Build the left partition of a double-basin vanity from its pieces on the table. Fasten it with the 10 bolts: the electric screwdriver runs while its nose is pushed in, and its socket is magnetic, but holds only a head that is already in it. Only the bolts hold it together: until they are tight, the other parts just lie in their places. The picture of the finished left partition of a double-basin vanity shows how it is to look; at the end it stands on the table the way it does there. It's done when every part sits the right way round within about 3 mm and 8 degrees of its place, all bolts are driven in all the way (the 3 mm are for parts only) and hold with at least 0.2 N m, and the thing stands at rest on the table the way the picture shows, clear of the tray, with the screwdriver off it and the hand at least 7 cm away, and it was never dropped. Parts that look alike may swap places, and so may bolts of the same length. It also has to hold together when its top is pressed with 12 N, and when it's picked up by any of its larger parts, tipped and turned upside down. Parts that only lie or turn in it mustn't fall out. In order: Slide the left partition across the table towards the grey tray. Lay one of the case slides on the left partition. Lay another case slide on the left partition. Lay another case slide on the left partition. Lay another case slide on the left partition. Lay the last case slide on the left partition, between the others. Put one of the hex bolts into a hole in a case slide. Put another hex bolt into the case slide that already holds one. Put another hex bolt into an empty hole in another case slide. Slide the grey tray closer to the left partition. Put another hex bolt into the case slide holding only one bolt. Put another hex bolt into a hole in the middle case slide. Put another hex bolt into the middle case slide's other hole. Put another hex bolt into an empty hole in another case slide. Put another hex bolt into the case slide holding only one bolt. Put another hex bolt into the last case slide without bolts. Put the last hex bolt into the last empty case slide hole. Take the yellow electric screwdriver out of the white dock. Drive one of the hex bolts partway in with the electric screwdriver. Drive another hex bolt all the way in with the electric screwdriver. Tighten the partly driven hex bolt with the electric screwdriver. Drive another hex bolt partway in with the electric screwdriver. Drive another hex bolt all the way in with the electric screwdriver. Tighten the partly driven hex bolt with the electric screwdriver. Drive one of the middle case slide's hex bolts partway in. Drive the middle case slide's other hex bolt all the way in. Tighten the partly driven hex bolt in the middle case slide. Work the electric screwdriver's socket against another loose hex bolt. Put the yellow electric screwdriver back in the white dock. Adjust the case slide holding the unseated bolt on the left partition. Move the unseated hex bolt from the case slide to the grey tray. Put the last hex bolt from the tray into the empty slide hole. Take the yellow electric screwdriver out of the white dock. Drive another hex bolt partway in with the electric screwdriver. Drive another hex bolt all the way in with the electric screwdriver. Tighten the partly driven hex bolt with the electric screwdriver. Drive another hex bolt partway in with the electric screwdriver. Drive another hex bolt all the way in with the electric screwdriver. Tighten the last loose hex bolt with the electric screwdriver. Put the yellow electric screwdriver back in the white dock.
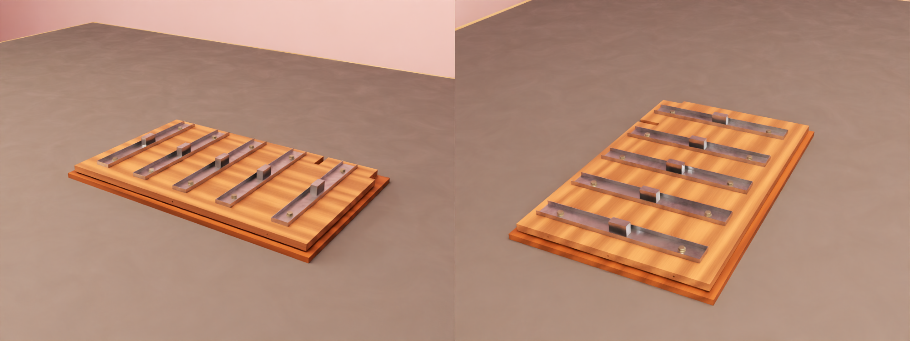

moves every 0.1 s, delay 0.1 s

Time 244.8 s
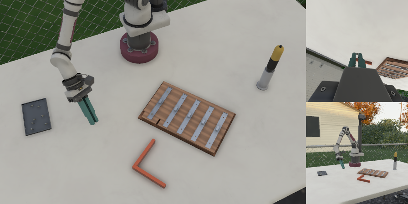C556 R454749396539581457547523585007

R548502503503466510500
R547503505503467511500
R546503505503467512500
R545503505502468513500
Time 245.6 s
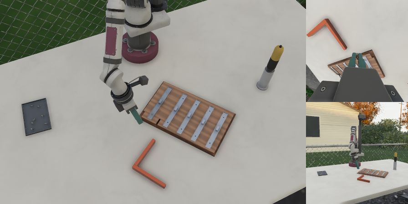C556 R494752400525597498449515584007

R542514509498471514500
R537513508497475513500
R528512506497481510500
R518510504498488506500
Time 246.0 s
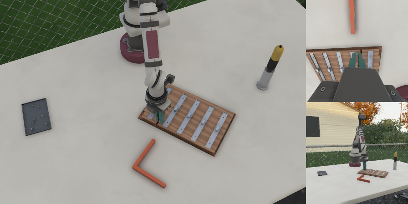C556 R509757403506600501420504559007

R509508502499494503500
R503506501
R500504500500499500500
R499502500
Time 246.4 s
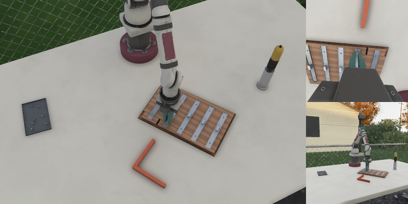C556 R514760404499600500413500550007

hold
hold
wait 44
R501500501
R501502503
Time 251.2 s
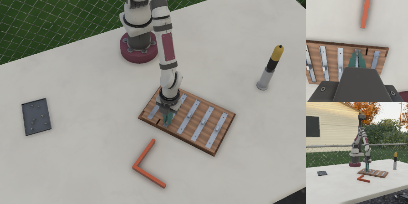C556 R514761404499600500413500549007

R502503504
R502503503
R501502501
R500502501
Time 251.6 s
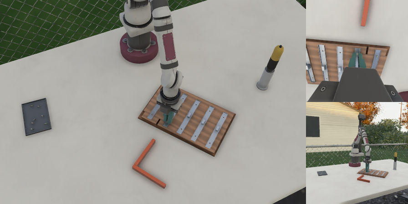C556 R515762405499600500413500549007

R500502501
hold
hold
hold
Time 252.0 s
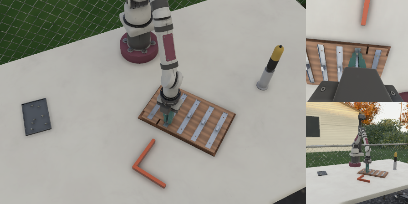C556 R515763406499600500413500549007

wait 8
R500501500
hold
R500501500
R500501500
R500502500
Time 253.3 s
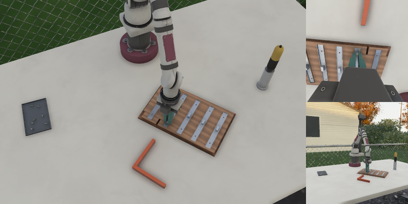C556 R515763406499600500413500549007

hold
hold
hold
hold
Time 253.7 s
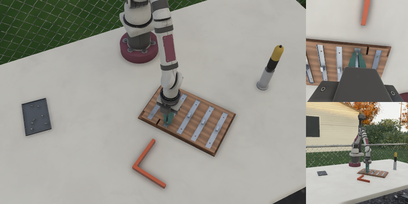C556 R515763406499600500413500549007

hold
hold
hold
hold
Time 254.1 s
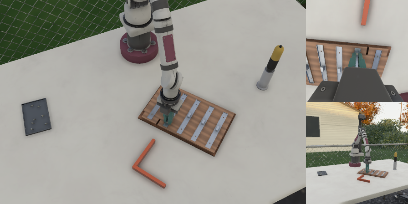C556 R515763406499600500413500549007

hold
R500500500500500500515
R500500500500500500504
hold
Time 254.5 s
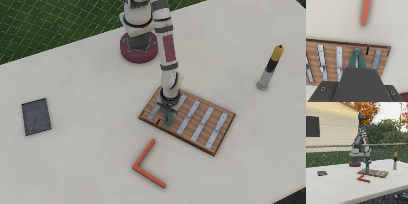C556 R515763406499600500413500549015

hold
hold
hold
hold
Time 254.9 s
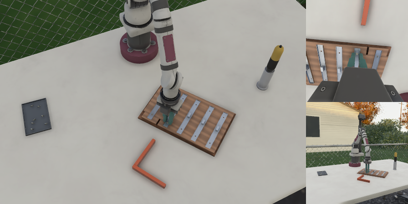C556 R515763406499600500413500549011

hold
hold
hold
hold
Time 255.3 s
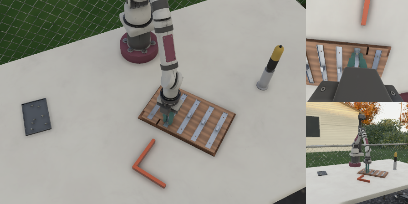C556 R515763406499600500413500549011

hold
hold
hold
hold
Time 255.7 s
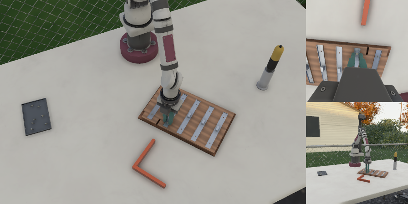C556 R515763406499600500413500549011

hold
hold
hold
hold
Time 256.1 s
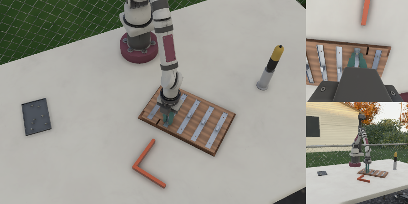C556 R515763406499600500413500549011

hold
hold
hold
hold
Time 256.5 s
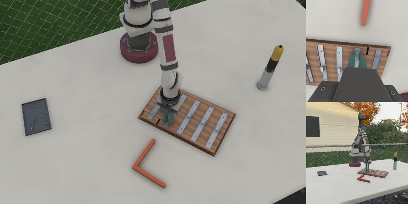C556 R515763406499600500413500549011

hold
hold
hold
hold
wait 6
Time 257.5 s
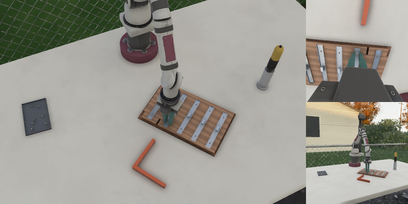C556 R515763406499600500413500549011

hold
hold
hold
hold
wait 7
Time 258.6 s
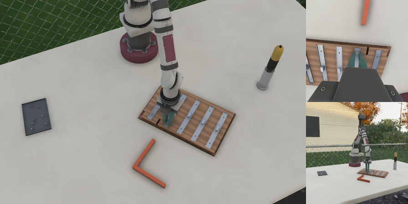C556 R515763406499600500413500549011

hold
hold
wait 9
R500499501
R500497501
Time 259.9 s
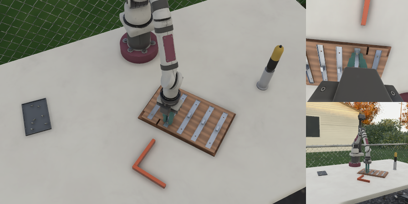C556 R515763406499600500413500549011

R500494500
R498493499500500500540
R494492498500501500540
R487493496500503500540
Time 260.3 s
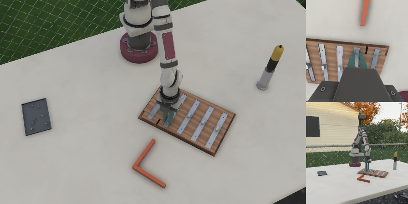C556 R514761406499600500413500549015

R476495494499504500540
R466497492499505500534
R457499490499507500500
R452501489499508501500
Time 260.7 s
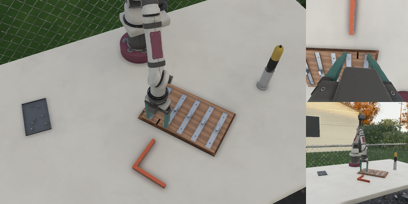C556 R502759403500600499417501555070

R450501490499507502500
R450501491499507502500
R449501492499507501500
R448501494500508501500
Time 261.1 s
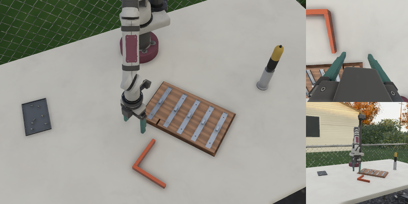C556 R478759398500600498424501565070

R448500494500508502500
R448500494499507502500
R449501496499507502500
R449501499499507502500
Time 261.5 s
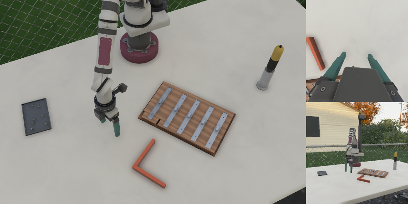C556 R459759396499600497431501572070

R447500501499507502500
R446500501499508502500
R447501501500508502500
R448501502500507502500
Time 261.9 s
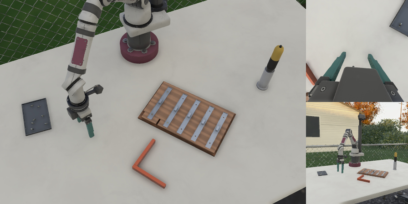C556 R434759396497600497440501580070

R448501504499507502500
R448500506499507502500
R448500508499507502500
R449501509500508502500
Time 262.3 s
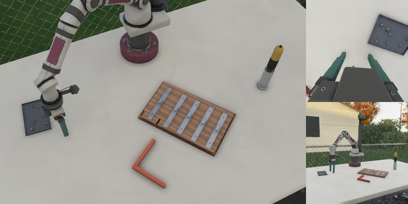C556 R411760398496600496449501586070

R450500510500508502500
R451500510499507502500
R449500511499507503500
R450500511500507503500
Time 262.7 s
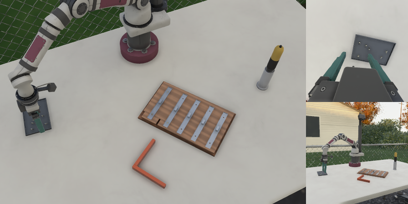C556 R393760402495600496458501591070

R455501511500507502500
R462502511500506502500
R472501509500504502500
R482500506
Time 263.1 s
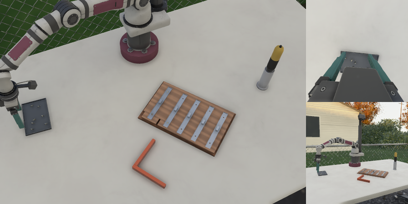C556 R375760407493600497466500594070

R491500503500501501500
hold
hold
hold
hold
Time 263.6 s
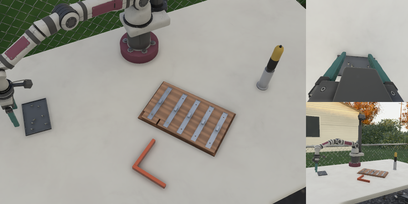C556 R372760408492600497468500595070

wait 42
R500501500
R500502501
R500504501
R500506500
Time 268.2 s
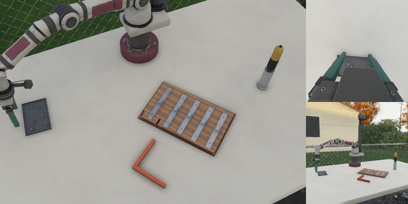C556 R372760408491600497468500595070

R500508500
R500510500
R502510501
R503509501
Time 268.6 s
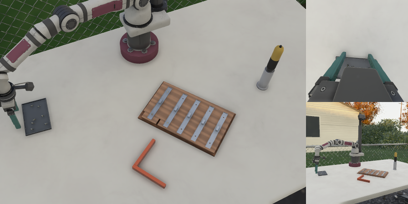C556 R372764408492600497468500595070

R504507501
R506506502
R508503503
R509501503
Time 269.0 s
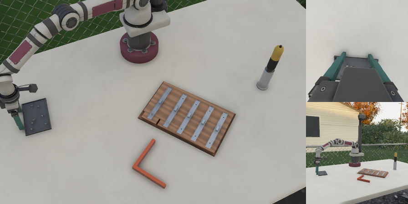C556 R374767409491600497467500595070

R512500504
R514501505
R515502506
R516502506
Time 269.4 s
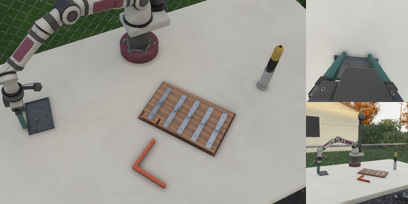C556 R377767410490599496467500595070

R517502506
R518502506
R518502506
R517502506
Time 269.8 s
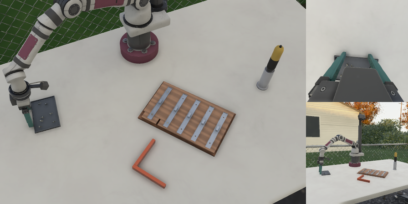C556 R384767413490599496468500595070

R516502506
R516502506
R515501505
R515501505
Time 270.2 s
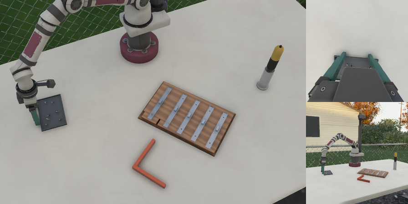C556 R389767414490599496467500595070

R514501504
R513502504
R513502505
R515502506
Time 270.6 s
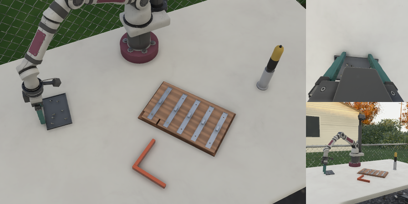C556 R394767416490599496467500595070

R515502506
R515502506
R514502506
R514502506
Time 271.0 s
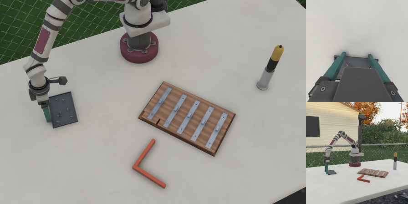C556 R399767418490599496467500595070

R514501506
R514501505
R514501505
R514500505
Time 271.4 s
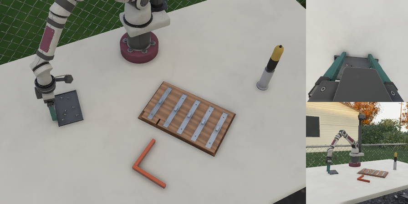C556 R404767420491599496467500595070

R514500506
R514500505
R515501506
R517503507
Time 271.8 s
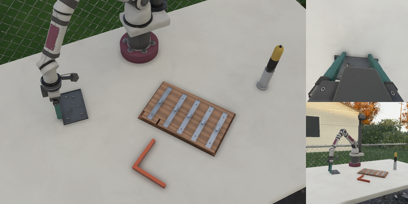C556 R408767421490599496467500595070

R516503506501500498500
R515502506
R514501506
R512501505
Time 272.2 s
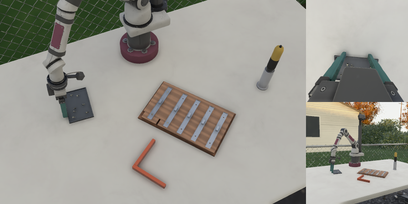C556 R413767423490599496467501594070

R510501504
R509502503
R507502502
hold
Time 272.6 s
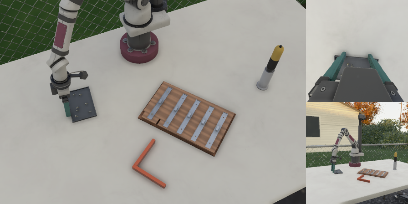C556 R416767424490599496467501594070

hold
R503501501
hold
hold
hold
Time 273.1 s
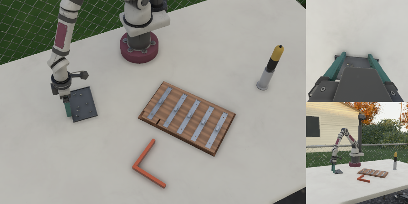C556 R416767424491599496467500595070

hold
hold
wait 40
R501500501
R501498501
